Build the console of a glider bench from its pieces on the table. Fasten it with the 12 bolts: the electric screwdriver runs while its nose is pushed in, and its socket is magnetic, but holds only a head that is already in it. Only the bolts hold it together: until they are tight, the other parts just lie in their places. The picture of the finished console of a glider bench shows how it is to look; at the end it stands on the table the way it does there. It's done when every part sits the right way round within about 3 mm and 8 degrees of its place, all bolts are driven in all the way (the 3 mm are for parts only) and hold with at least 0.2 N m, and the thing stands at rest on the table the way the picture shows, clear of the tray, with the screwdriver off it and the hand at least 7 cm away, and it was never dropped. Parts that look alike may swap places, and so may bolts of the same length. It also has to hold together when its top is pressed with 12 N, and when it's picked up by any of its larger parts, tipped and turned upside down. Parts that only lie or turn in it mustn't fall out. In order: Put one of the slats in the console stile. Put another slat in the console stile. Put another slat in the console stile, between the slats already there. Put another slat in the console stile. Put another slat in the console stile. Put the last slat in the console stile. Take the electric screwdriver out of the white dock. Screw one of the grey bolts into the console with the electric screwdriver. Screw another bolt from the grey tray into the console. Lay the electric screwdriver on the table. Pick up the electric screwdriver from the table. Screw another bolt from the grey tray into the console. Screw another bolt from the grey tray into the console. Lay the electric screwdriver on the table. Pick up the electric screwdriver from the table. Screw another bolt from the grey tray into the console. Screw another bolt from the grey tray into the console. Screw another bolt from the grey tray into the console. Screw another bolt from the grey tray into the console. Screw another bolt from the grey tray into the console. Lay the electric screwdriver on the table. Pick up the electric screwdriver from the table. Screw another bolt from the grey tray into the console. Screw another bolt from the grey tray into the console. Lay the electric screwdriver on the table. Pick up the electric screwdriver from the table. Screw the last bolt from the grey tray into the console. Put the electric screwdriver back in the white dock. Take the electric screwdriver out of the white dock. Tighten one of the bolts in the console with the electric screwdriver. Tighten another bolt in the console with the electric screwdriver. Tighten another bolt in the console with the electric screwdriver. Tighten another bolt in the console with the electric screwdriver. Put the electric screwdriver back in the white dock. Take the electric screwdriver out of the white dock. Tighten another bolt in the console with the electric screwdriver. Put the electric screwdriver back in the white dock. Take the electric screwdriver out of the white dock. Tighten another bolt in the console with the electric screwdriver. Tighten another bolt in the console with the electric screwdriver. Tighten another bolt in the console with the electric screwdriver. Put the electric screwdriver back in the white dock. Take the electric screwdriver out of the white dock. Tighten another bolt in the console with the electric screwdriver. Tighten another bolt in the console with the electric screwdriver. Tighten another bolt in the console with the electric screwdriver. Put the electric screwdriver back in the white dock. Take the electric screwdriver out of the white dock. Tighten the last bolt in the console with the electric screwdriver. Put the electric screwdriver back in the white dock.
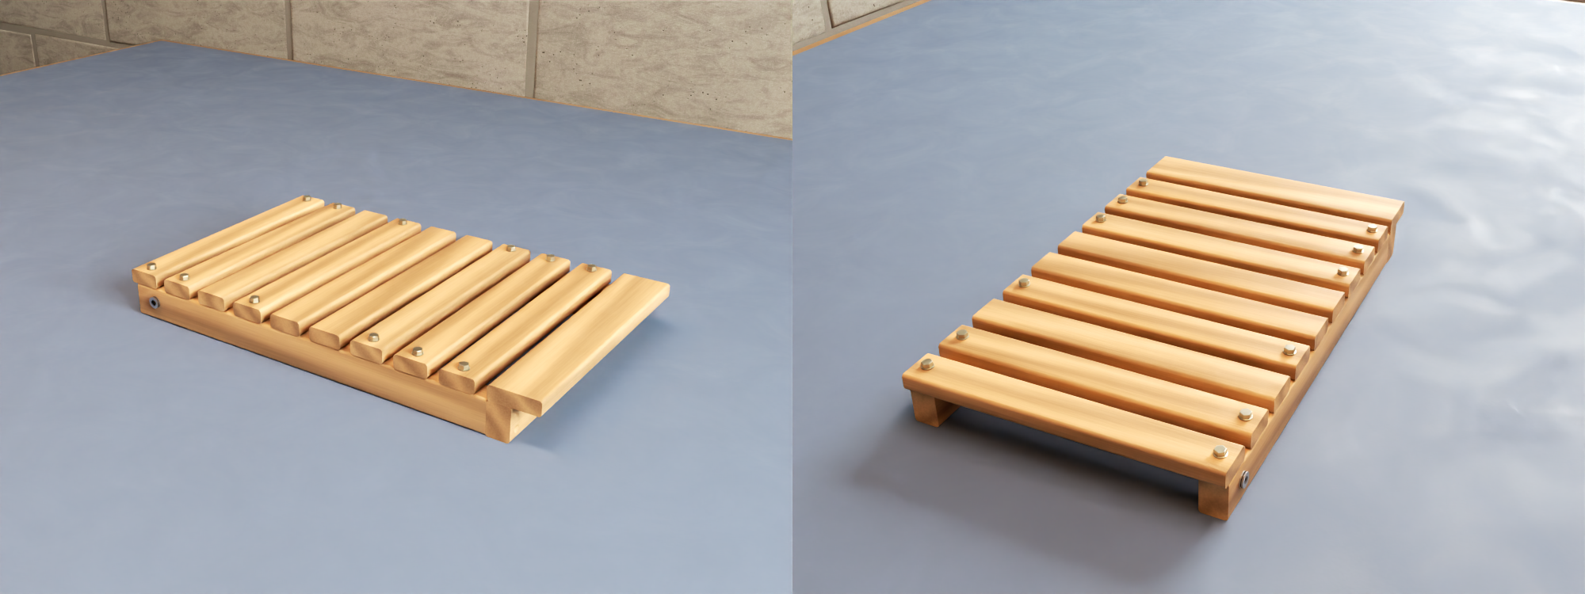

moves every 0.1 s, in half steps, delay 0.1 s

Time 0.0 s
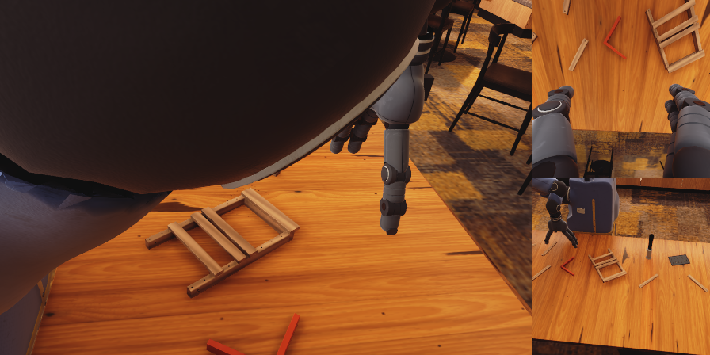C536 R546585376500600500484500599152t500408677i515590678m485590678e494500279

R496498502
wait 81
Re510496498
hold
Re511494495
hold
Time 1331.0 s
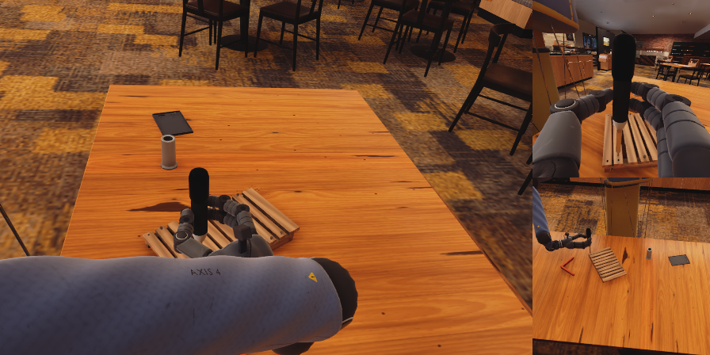C536 R485625394445502584584500555023t500477676i515522678m485523677e448549282

Rm500483494
hold
hold
hold
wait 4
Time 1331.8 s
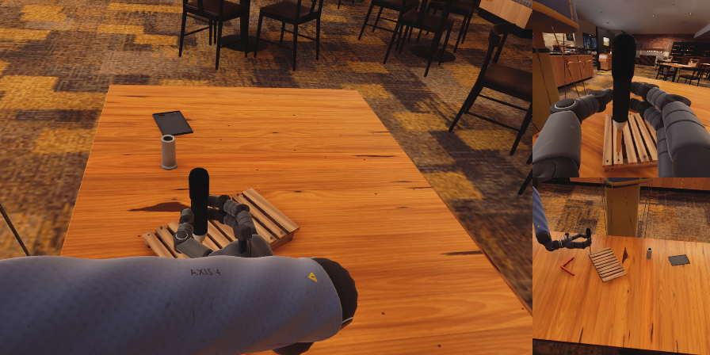C536 R485625394445502584584500555023t500477676i515522678m485523678e448549282

hold
hold
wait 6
R494496502501500502500
R495504504
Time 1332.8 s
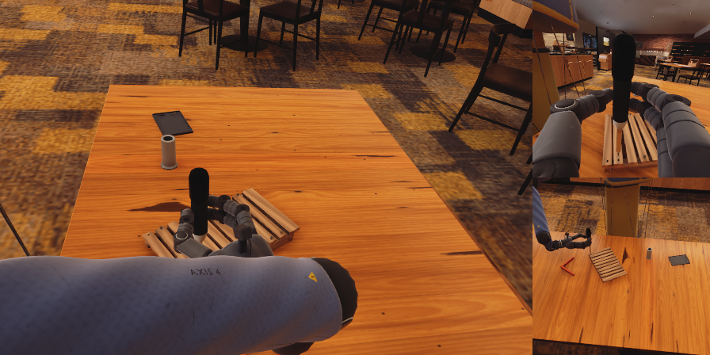C536 R485625394445502584584500555023t500477676i515522678m485523678e448549282

R498508505502500499500e521498515
R497508503
R496506502500500500500e517494510
hold
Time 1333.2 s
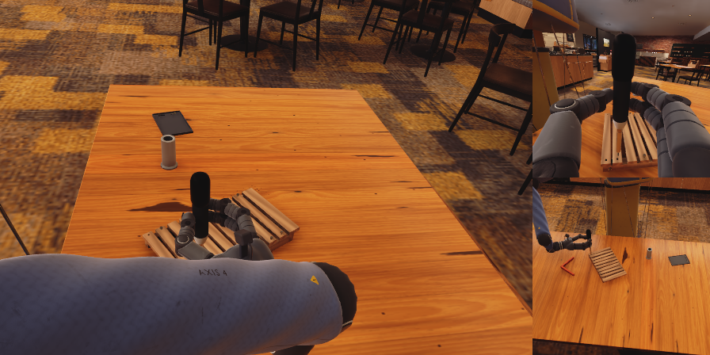C536 R486627394445501583583500555023t500477676i515522678m485523678e450550284

hold
hold
R494496502
hold
hold
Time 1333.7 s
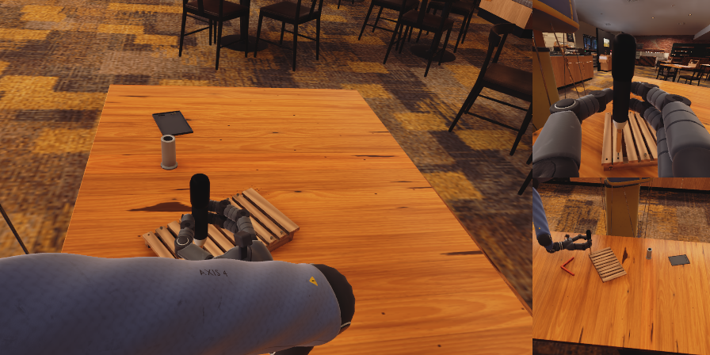C536 R485628394445501583583500555023t500477676i515522678m485523678e451549284

R496498502
R496500502
R496502502
R496502502
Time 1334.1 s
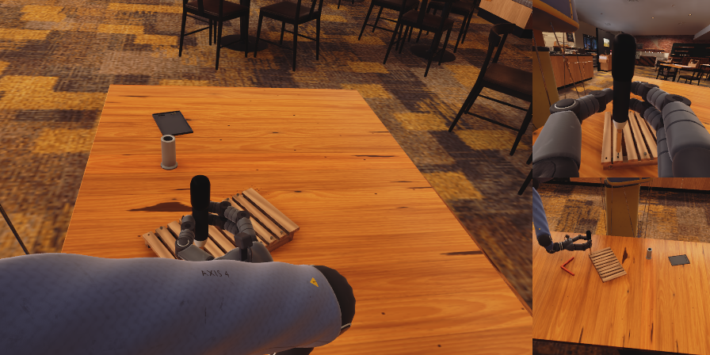C536 R486629394445501583583500555023t500477676i515522678m485523678e452550285

R496500502
hold
hold
hold
hold
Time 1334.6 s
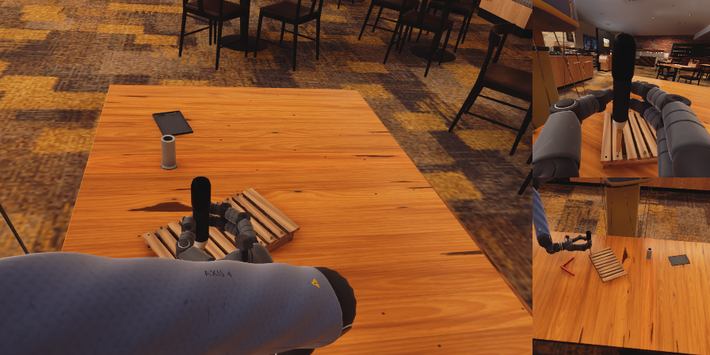C536 R486629394445501583583500555023t500477676i515522678m485523678e452550285

hold
hold
R498496505
R502496506
R502496506i500481493
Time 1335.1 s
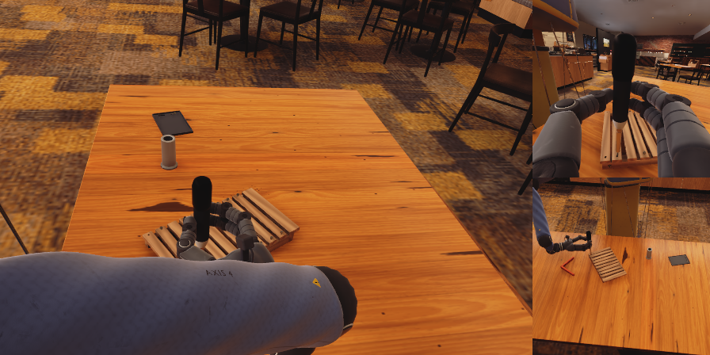C536 R486629395445501583583500555023t500477676i515522678m485523678e452550285

R497494503
R488494497
R480494489
R482494493
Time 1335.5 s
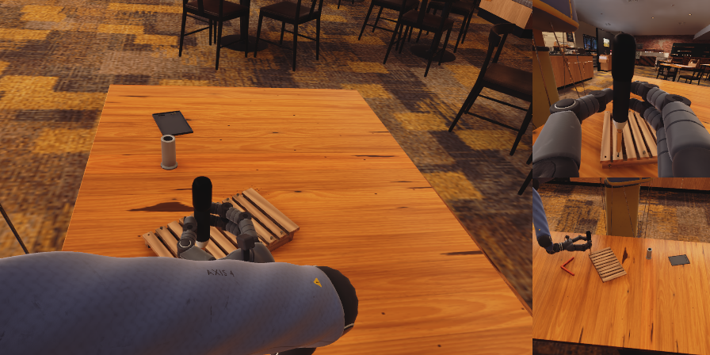C536 R486629394445501583583500555023t500477676i515522678m485523678e452550285

R489496500
R502496510
R509494516
R505496513
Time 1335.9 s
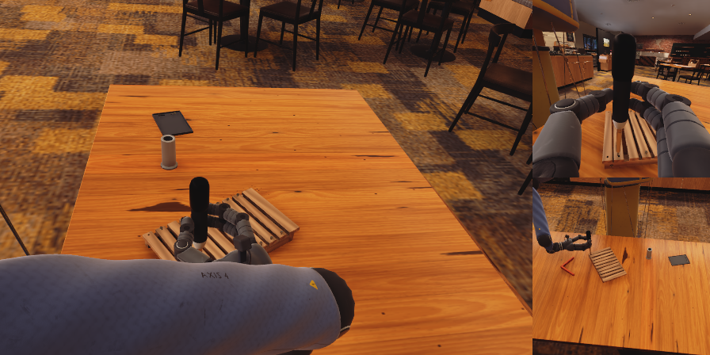C536 R486629395445501583583500555023t500477676i515522678m485523678e452550285

hold
R488494497
R479494492
R482496493
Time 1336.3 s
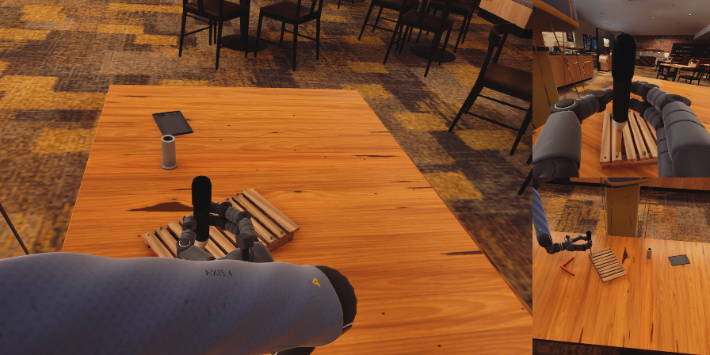C536 R486629394445501583583500555023t500477676i515522678m485523678e452550285

hold
R503496507
R509496516
R506496515
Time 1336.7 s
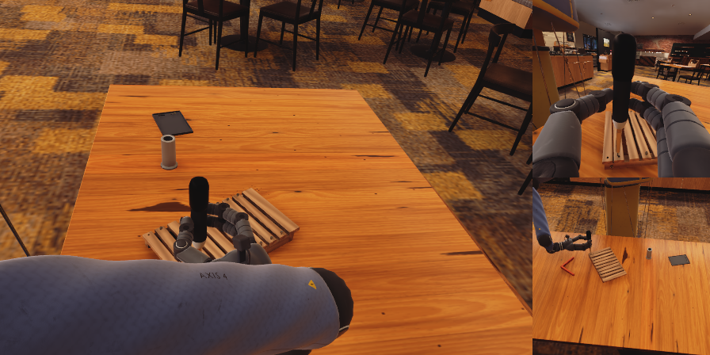C536 R486629395445501583583500555023t500477676i515522678m485523678e452550285

hold
R492494497
R488494492
hold
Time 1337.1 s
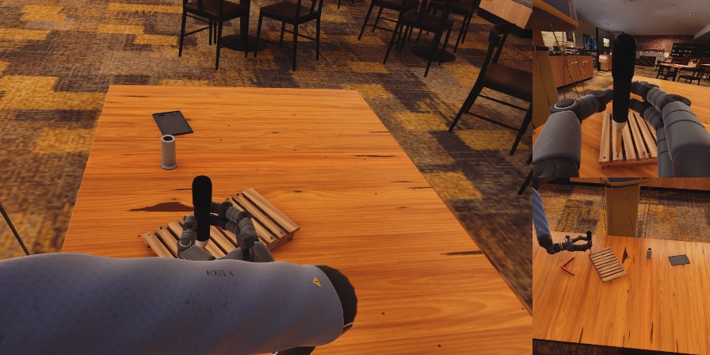C536 R486630395445501583583500555023t500477676i515522678m485523678e452550286

hold
hold
hold
Re502526514
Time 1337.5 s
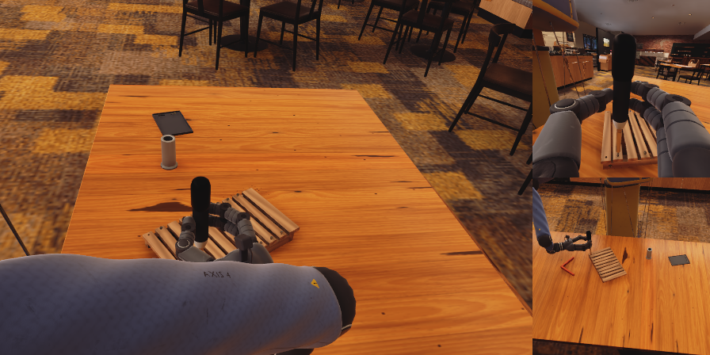C536 R486630395445501583583500555023t500477676i515522678m485523678e452550285

hold
hold
hold
hold
hold
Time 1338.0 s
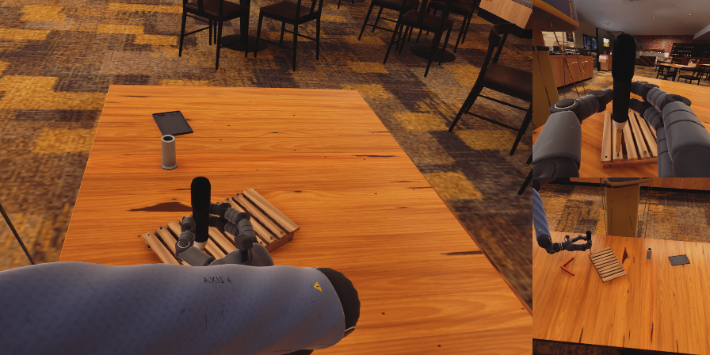C536 R486630394445501583583500555023t500477676i515522678m485523678e451554286

hold
hold
hold
hold
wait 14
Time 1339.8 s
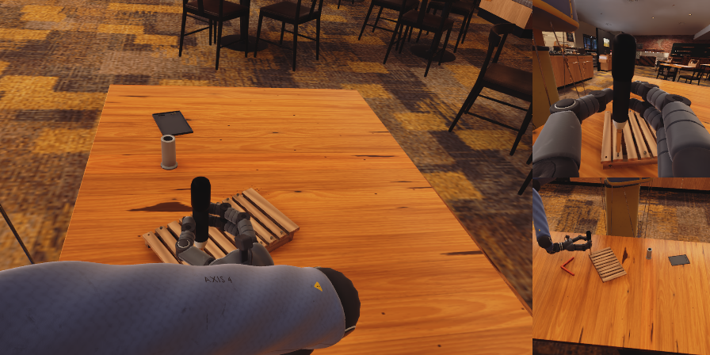C536 R486630394445501583583500555023t500477676i515522678m485523678e451553286

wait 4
R494496502
R494498502
Re514492507
hold
hold
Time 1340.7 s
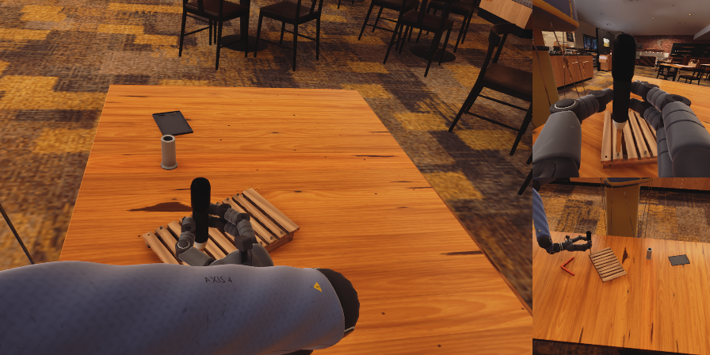C536 R486630395445501583583500555023t500477676i515522678m485523678e451553286

hold
hold
hold
hold
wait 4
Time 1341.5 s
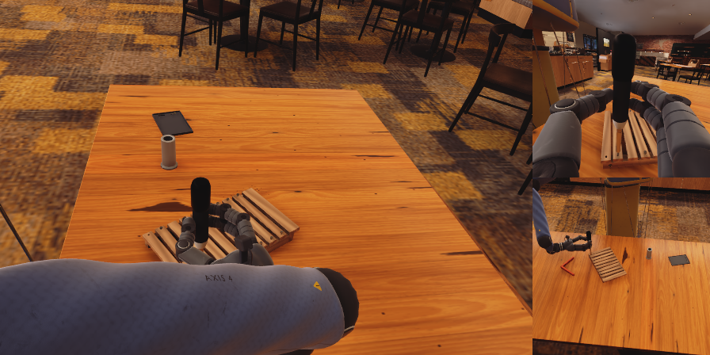C536 R486630394445501583583500555023t500477676i515522678m485523678e451553286

hold
hold
hold
hold
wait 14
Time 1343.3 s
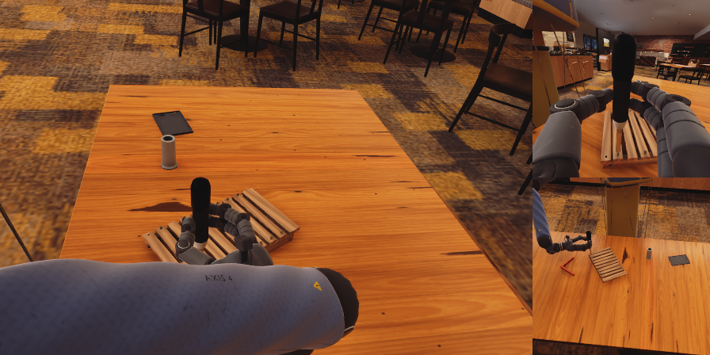C536 R486630394445501583583500555023t500477676i515522678m485523678e451553286

hold
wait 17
R496496502
R497500503
R500500504e518492512
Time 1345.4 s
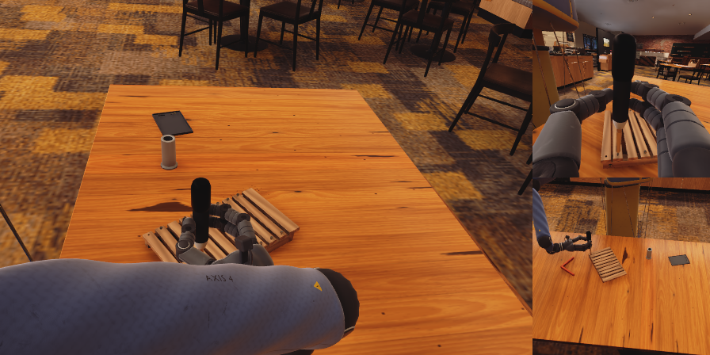C536 R486631394445501583583500555023t500477676i515522678m485523678e452553286

R500500504
R499498503
hold
hold
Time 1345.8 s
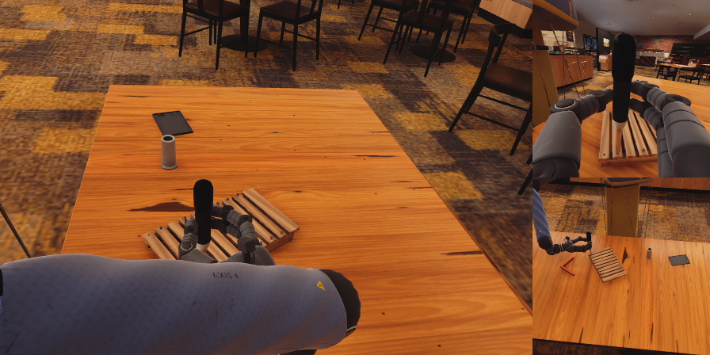C536 R487631395445501583583500555023t500477676i515522678m485523678e453552287

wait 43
R494496502
R494498502
R494500501e512494508
hold
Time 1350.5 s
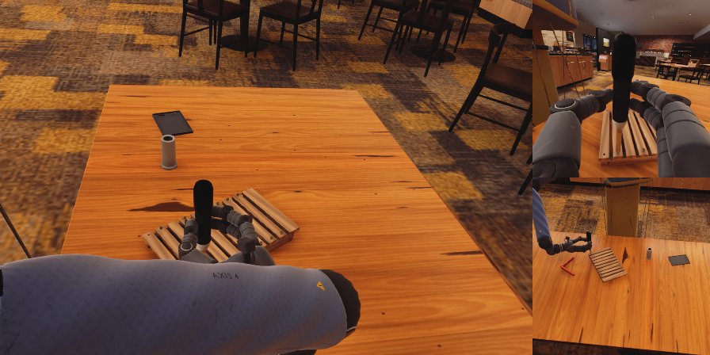C536 R487632395445501583583500555023t500477676i515522678m485523678e453552287

hold
hold
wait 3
R497494503
R501496506
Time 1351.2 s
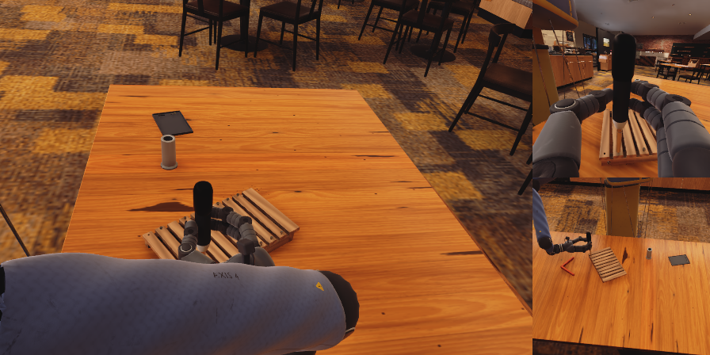C536 R487632395445501583583500555023t500477676i515522678m485523678e453551287

R502496506
hold
R494494501
R484494494
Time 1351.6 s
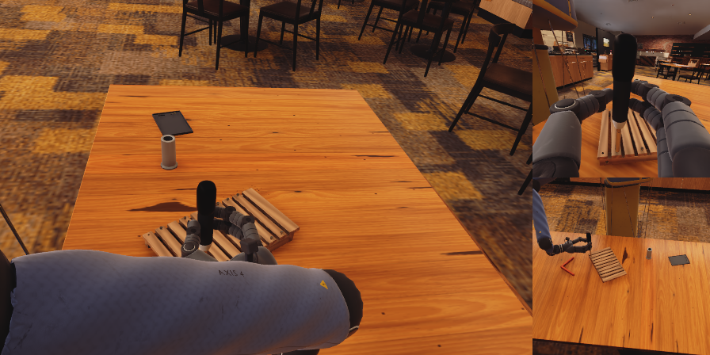C536 R488632395445501583583500555023t500477676i515522678m485523678e454552288

R482496493
hold
R495494504
R505494511
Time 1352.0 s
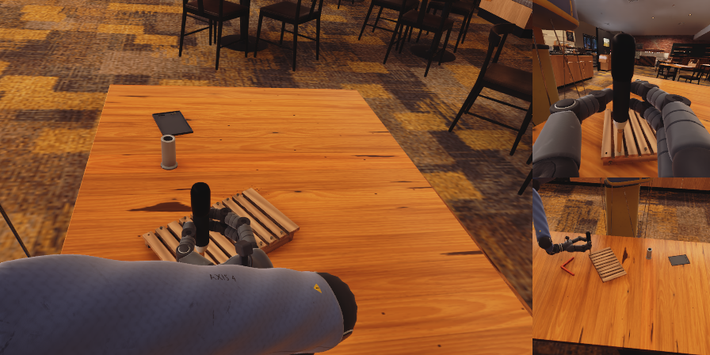C536 R486632394445501583583500555023t500477676i515522678m485523678e453551287

R505496513
R499496509
R494494501
R484494494
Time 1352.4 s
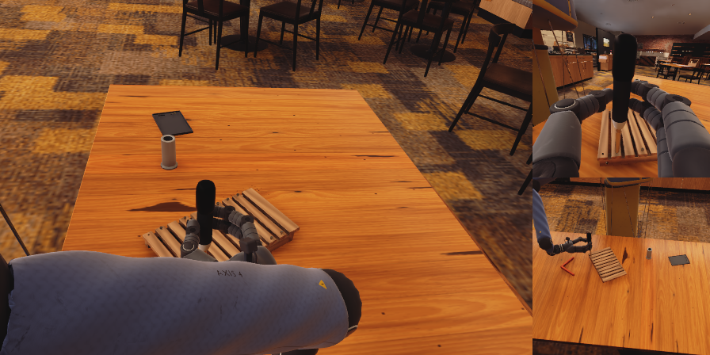C536 R487632395445501583583500555023t500477676i515522678m485522677e454552288

R482496493
hold
R495494504
R505494513
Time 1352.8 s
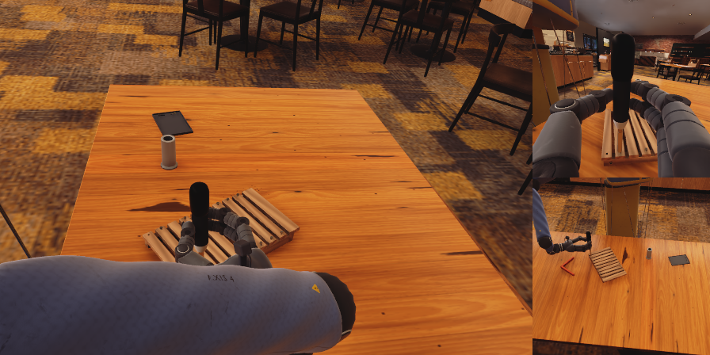C536 R486632394445501583583500555023t500477676i515522678m485523678e453551287

R508496514
hold
R492494501
R484494494
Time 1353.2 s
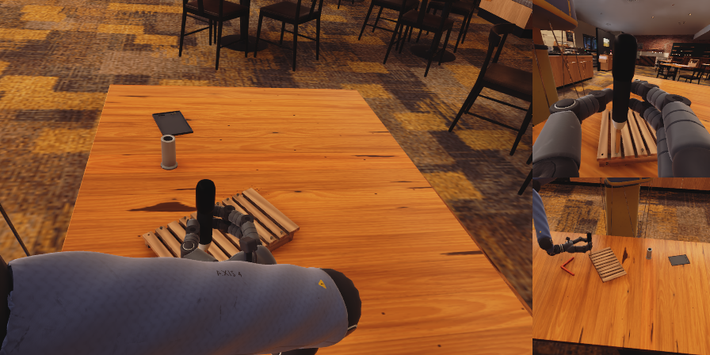C536 R487632396445501583583500555023t500477676i515522678m485522677e454552288

R482496493
hold
R494494502
R502494504
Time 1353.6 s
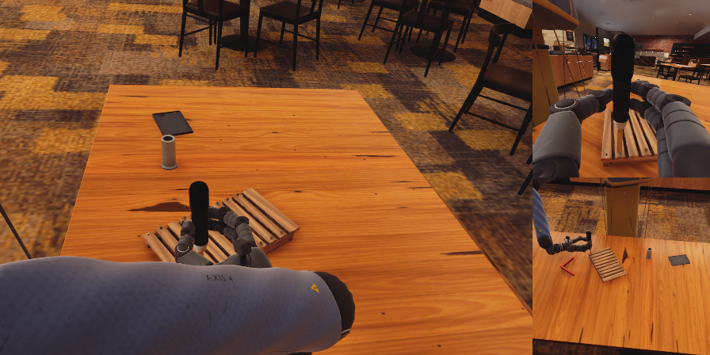C536 R486632394445501583583500555023t500477676i515522678m485523678e452551286

R502496506
R500496504
hold
hold
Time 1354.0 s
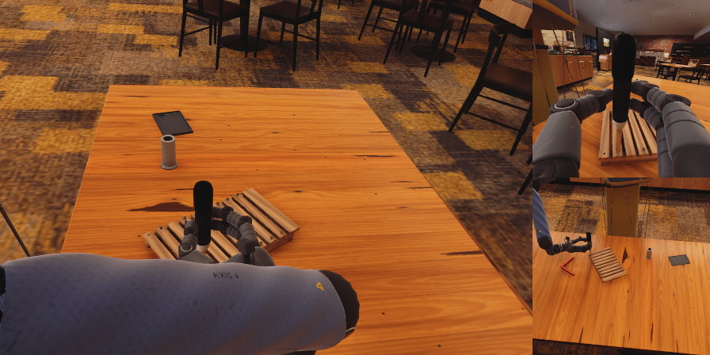C536 R487632395445501583583500555023t500477676i515522678m485523677e453552287

hold
Re501530517
hold
R493500503
R494506502
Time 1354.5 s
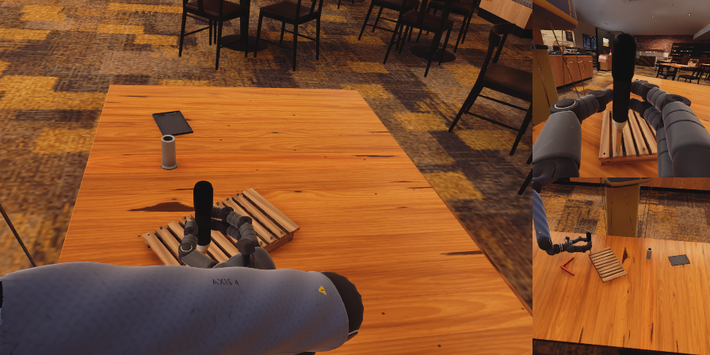C536 R487632395445501584584500555023t500477676i515522678m485523678e452556288

R494508502e519496514
hold
R494500502
hold
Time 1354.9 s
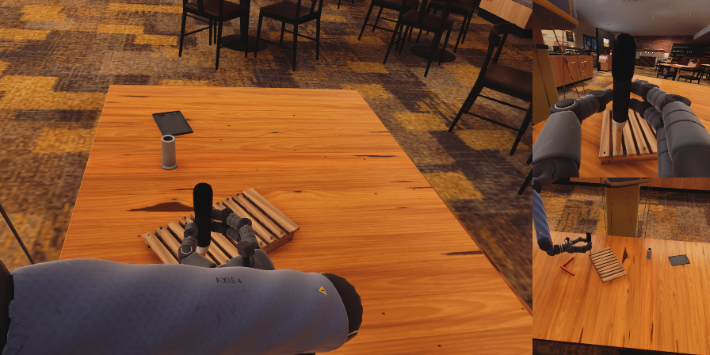C536 R487633395445500583583500555023t500477676i515522678m485523677e453555289

hold
hold
hold
hold
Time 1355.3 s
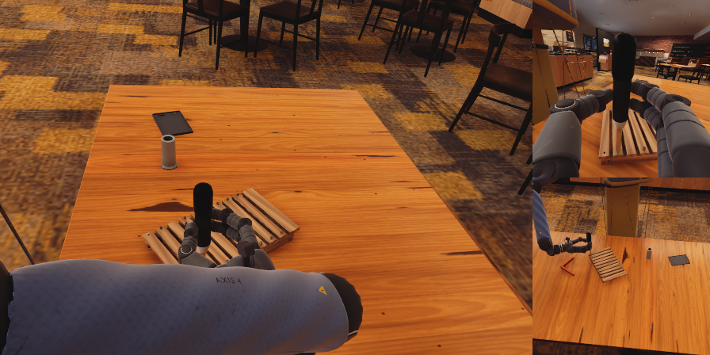C536 R487633395445501583583500555023t500477676i515522678m485523677e453555289

hold
hold
hold
hold
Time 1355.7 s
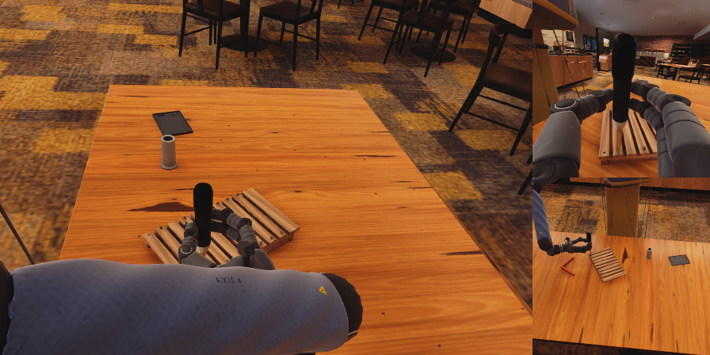C536 R487633395445501583583500555023t500477676i515522678m485523677e453555289

hold
hold
hold
hold
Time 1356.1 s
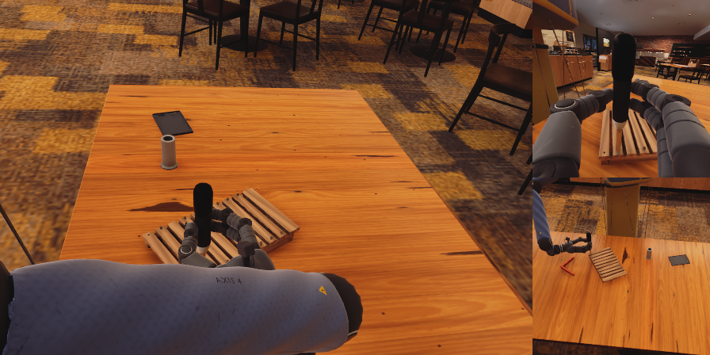C536 R487633395445501583583500555023t500477676i515522678m485523677e453555289

hold
hold
hold
hold
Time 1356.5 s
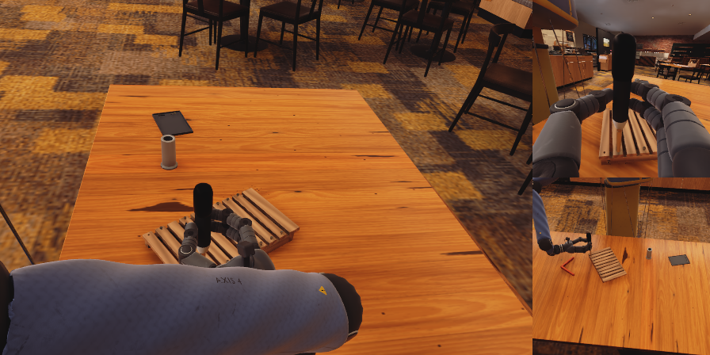C536 R487633395445501583583500555023t500477676i515522678m485523677e453555289

hold
hold
hold
hold
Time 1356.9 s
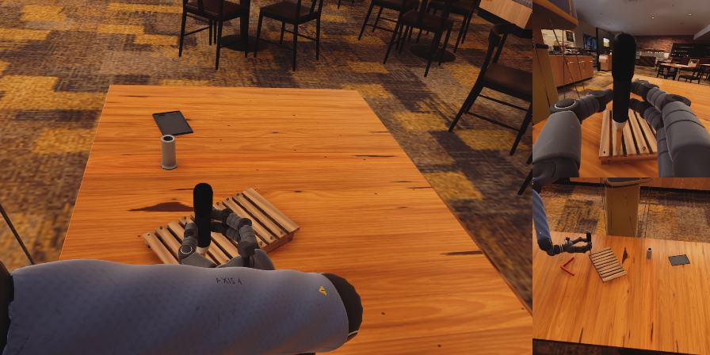C536 R487633395445501583583500555023t500477676i515522678m485523677e453555289

hold
hold
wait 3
R492498506497500497500
R488494512491500495500
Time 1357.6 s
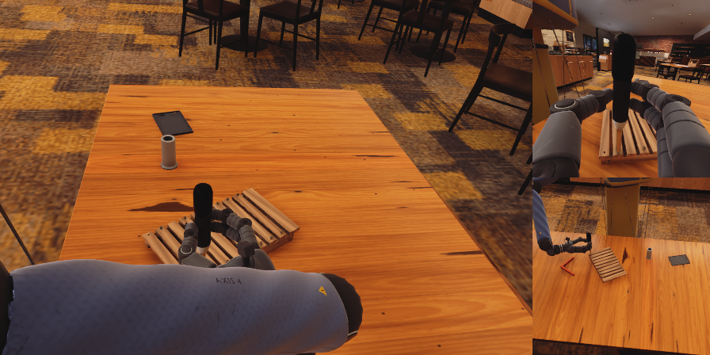C536 R487633395445501583583500555023t500477676i515522678m485523677e452555288

R483492516488500492500e481488476
R484494518485500489500
R484494520485500489500
R484496520485502489500
